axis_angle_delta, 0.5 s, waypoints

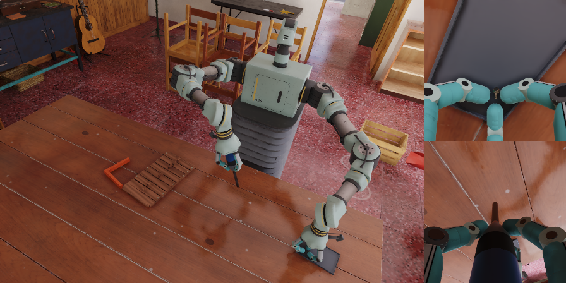R 523 12 223, -7 30 -95, -57 77 29, 21, tips 0 -18 146, 17 9 146, -17 8 146. L 585 381 2, 1 0 -100, 61 79 0, 14, tips 0 15 132, 13 -8 132, -13 -8 132. Base. Camera 1290 244 997, -71 -30 -64, -45 89 8

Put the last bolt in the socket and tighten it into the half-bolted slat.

right position: 0.1 0.0 0.0; rotation: -0.62 0.78 -0.07 0.1; gripper: 0.6; thumb: -0.2 1.9 -1.0; index: -2.8 -1.3 -2.0; middle: 2.8 -1.3 -1.9
left position: 0.0 0.0 -0.6; rotation: 0.20 0.23 0.95 0.4; gripper: 0.0; thumb: 0.0 -0.4 -0.2; index: -0.7 0.4 -0.5; middle: 0.6 0.3 -0.4
base: 0.0 0.0 0.0
